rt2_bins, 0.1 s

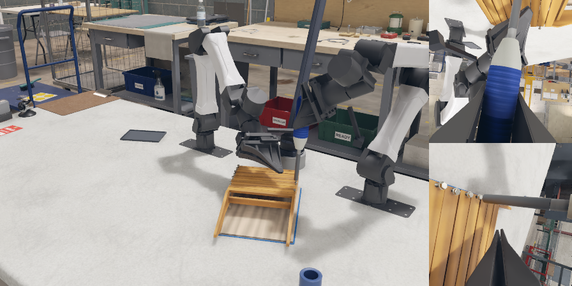R 238 109 107, 53 68 -50, 17 49 85, 3. L 207 145 229, 13 -87 -47, 99 12 6, 37. Camera 1150 657 618, -71 -59 -38, -64 77 -2

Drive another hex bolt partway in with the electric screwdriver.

0 128 128 128 128 128 128 247 128 127 127 128 130 127 163
